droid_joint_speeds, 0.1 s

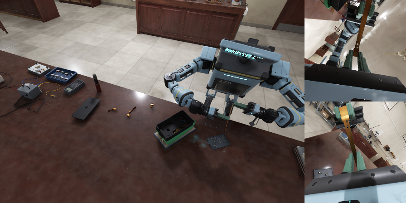R joints 102 43 -79 100 -23 35 39, 524 -13 235, 0 100 -8, 51 7 86, 10. L joints 97 51 -74 122 -14 22 33, 430 13 288, 0 -100 8, 50 7 86, 16. Torso joints 360. Base. Camera 1272 -223 1009, -65 -26 -72, -39 92 1

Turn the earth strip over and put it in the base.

[0.00, 0.00, 0.00, 0.00, 0.00, 0.00, 0.00, 0.93, 0.01, 0.00, -0.01, 0.00, 0.00, -0.01, 0.01, 0.73, 0.000, 0.000, 0.000, 0.00]
